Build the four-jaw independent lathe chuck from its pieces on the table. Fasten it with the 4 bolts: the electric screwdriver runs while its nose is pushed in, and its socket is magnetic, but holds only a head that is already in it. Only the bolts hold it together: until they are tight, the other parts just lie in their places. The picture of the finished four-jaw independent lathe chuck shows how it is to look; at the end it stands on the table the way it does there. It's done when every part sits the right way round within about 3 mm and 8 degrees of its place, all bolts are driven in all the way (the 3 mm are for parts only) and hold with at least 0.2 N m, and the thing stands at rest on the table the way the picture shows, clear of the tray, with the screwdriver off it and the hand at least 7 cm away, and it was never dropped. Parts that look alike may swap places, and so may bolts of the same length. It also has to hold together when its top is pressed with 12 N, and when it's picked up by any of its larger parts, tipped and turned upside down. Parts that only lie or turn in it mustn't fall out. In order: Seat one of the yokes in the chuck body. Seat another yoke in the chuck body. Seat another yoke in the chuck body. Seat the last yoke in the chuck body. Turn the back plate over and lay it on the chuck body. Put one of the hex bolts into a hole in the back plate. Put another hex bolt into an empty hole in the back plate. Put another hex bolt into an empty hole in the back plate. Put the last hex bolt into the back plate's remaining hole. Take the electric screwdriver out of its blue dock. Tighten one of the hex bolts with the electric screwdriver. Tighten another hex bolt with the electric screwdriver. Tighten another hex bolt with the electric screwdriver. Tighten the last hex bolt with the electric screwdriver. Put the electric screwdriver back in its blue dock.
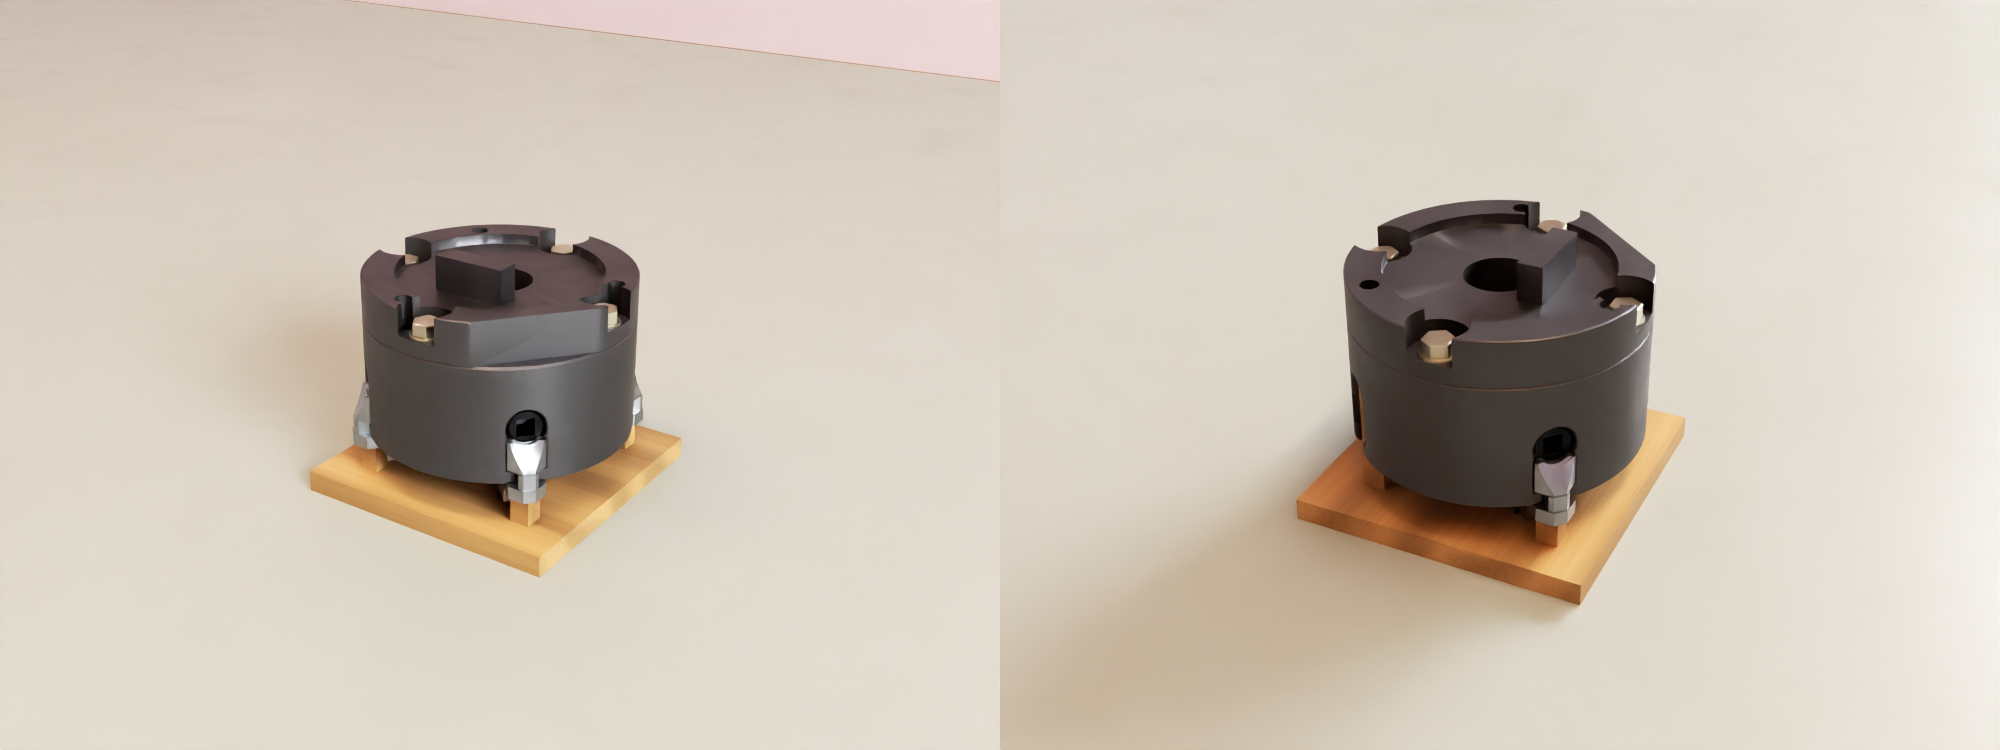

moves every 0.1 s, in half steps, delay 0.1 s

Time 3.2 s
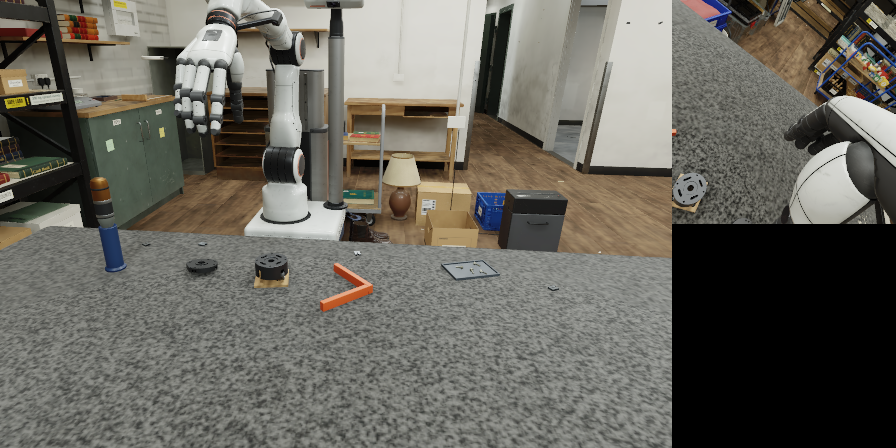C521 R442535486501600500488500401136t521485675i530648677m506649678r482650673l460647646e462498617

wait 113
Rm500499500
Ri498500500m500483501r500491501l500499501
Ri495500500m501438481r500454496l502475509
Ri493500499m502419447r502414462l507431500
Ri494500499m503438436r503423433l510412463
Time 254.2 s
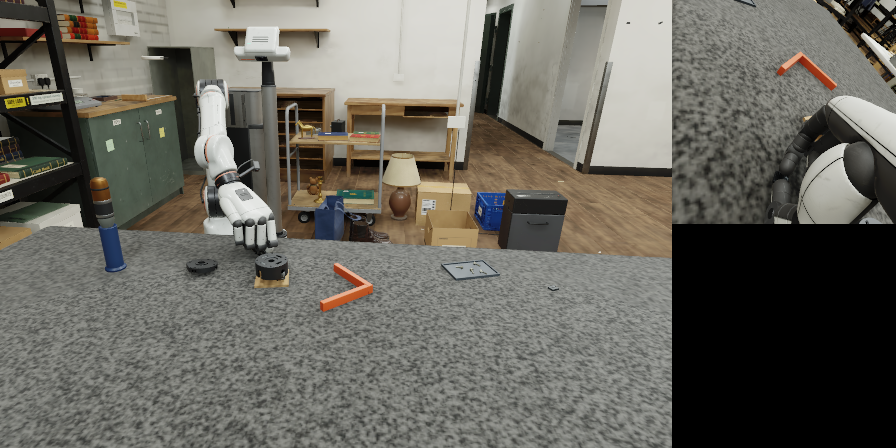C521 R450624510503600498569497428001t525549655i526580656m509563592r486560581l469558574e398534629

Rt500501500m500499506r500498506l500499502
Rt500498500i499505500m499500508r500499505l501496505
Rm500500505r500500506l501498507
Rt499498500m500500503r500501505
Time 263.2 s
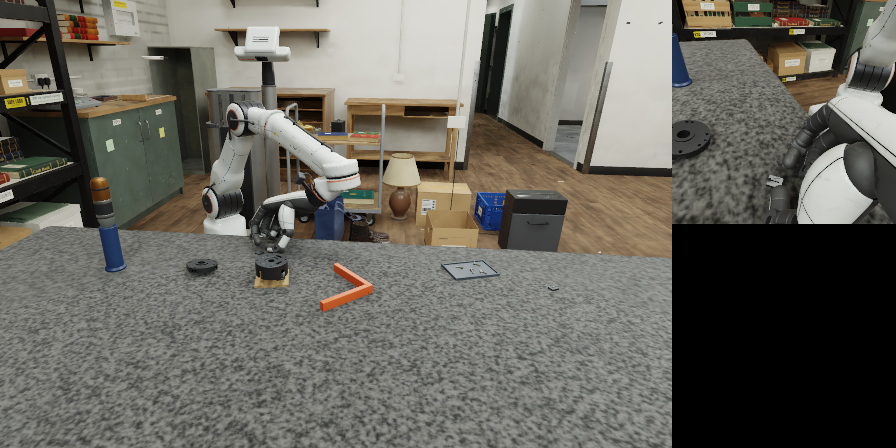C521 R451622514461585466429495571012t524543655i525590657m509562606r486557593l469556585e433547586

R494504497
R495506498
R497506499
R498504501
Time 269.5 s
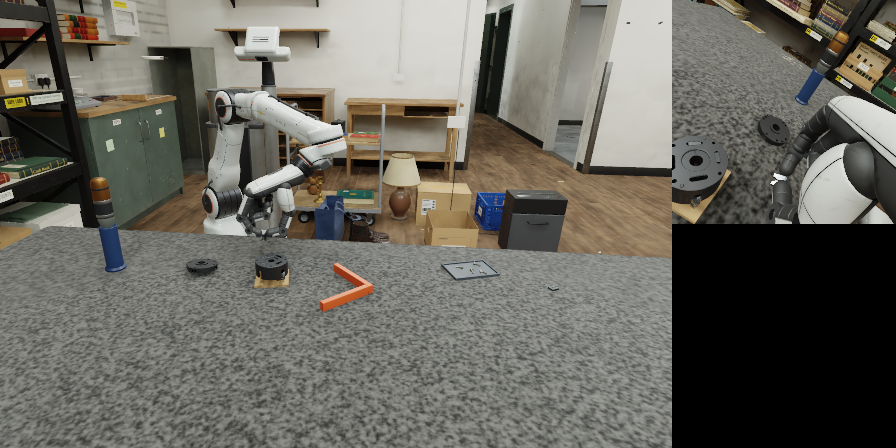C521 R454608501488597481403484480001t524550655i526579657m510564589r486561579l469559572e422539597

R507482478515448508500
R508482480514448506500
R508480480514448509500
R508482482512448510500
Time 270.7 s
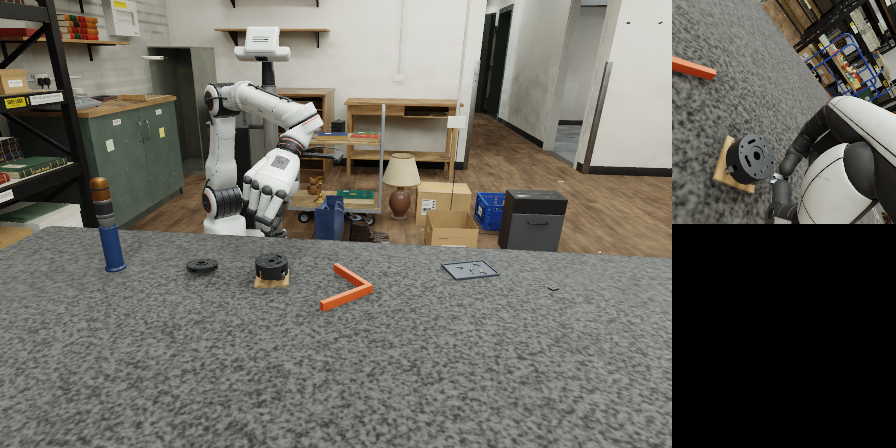C521 R461599488470595492492489401000t525550655i526579658m510564589r486561579l469559572e411535606

R513496486501450515500
R514500488501450515500t500507497
R511502487500448516500
R510504485499448519500
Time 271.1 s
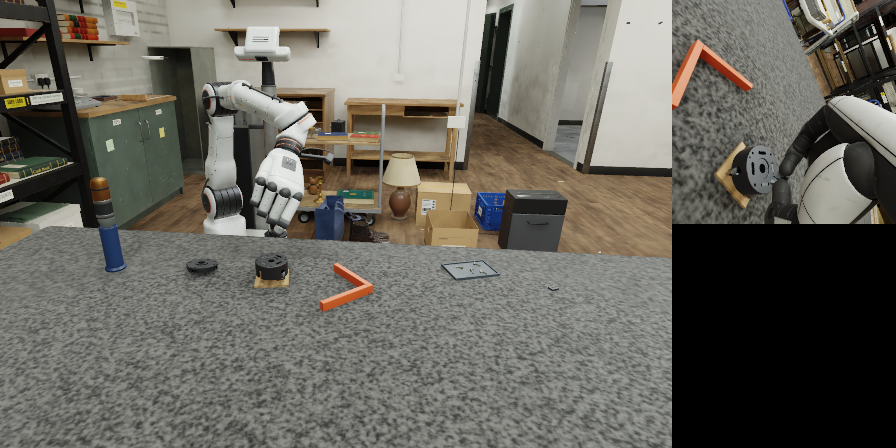C521 R464599484462590481532494405000t525550655i526579657m510564589r486561579l469559572e409535608

R512508484497450520500
R512512484496452518500
R508514489497458515500
R506514494496466514500
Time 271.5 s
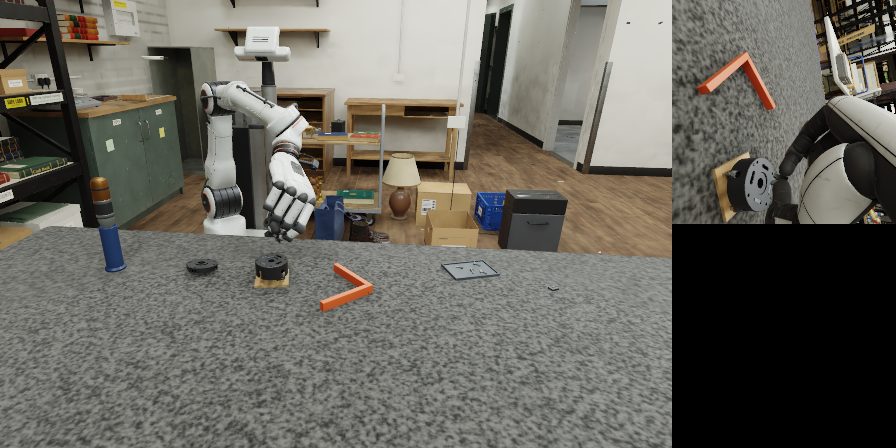C521 R467601480458583464564500423000t524550655i526579657m510564589r486561579l469559572e408535609

R504510498498476508500
R502506499497484504500
hold
R498500501500498500500
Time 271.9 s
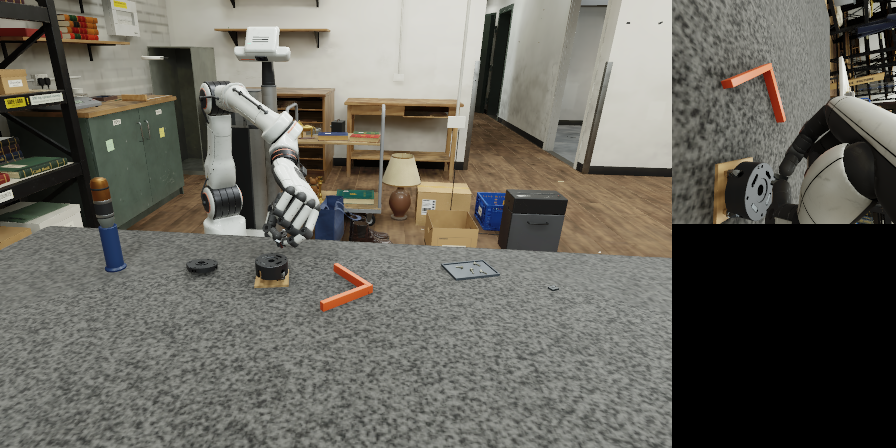C521 R468603478459580456576503435000t524550655i526579657m510564589r486561579l469559572e407534609

hold
hold
hold
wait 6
R498500501496500502500
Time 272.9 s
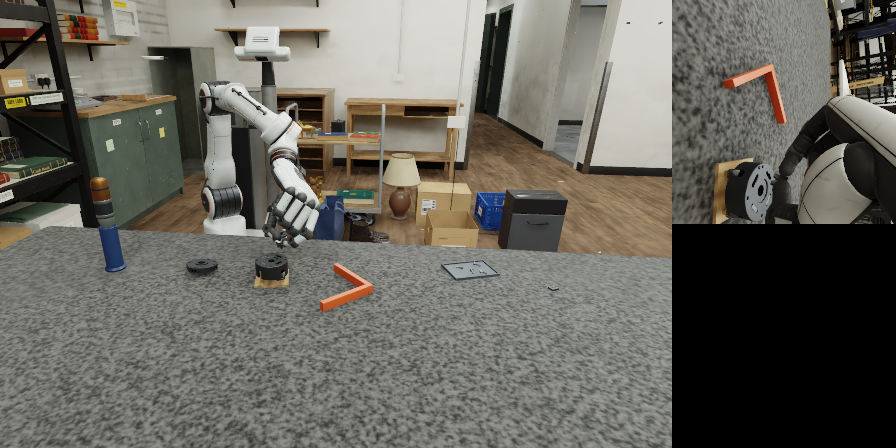C521 R468603478459580456576503435000t524550655i526579657m510564589r486561579l469559572e407534609

R499504503492500506500
R498506505485500510500
R498508505481502515500
R499510507477502517500
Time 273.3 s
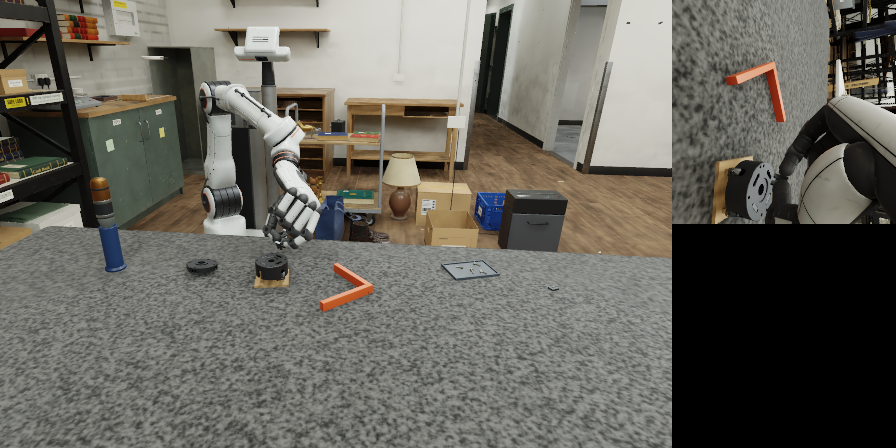C521 R468604478455574450576502435000t524550655i526579657m510564589r486561579l469559572e407534611

R498514505476500519500
R497514506476500519500
R498514505481500515500
R497512504485500510500
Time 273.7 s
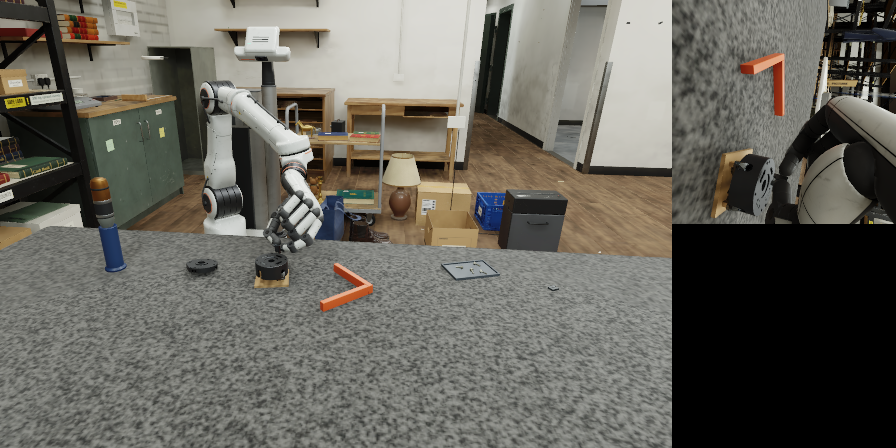C521 R467606479446558439575501434000t524550655i526579657m510564589r486561579l469559572e408534611

R496510502490500507500
R498508501
hold
hold
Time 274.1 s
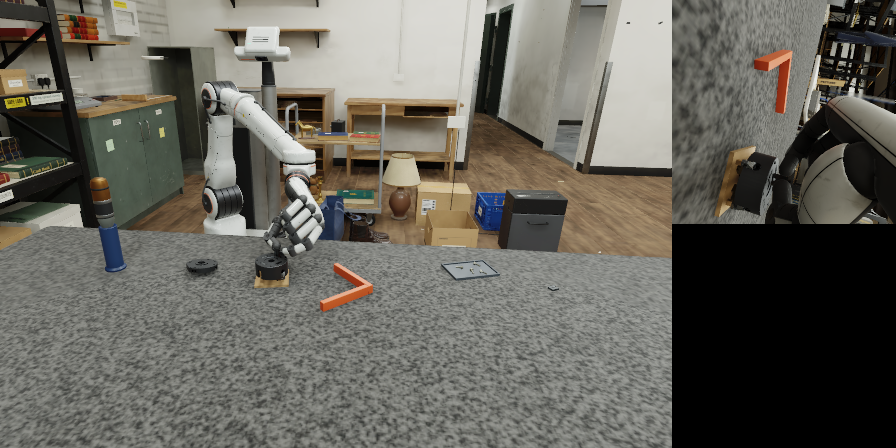C521 R467608479444552436575500434000t524550655i526579657m510564589r486561579l469559572e409534610

hold
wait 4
R498500501
hold
R498502501
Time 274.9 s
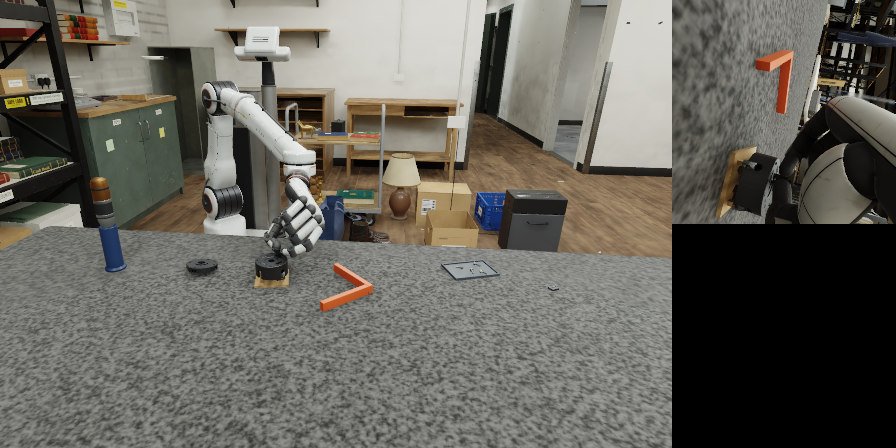C521 R467608479444552436575500434000t524550655i526579657m510564589r486561579l469559572e409534610

R497502504
R497502504
R498498501
hold
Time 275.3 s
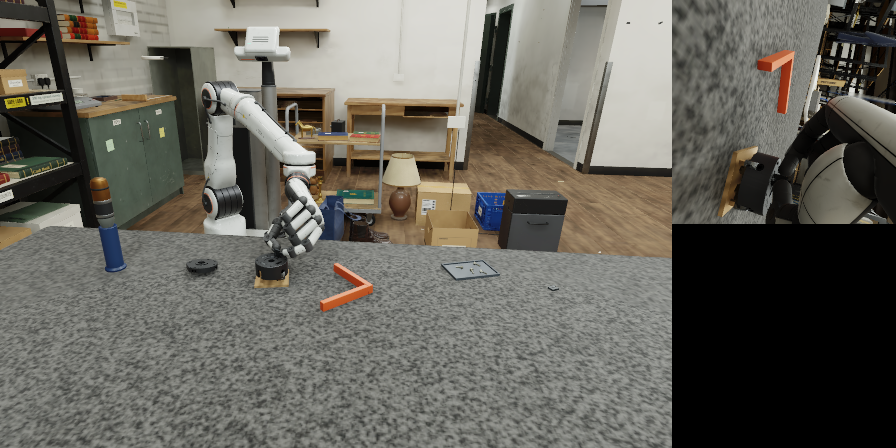C521 R467608479444552436575500434000t524550655i526579657m510564589r486561579l469559572e408534610

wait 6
R498500501
Rt501503498i501497498
Rt501500500i500499500
Rt500499500i500501500
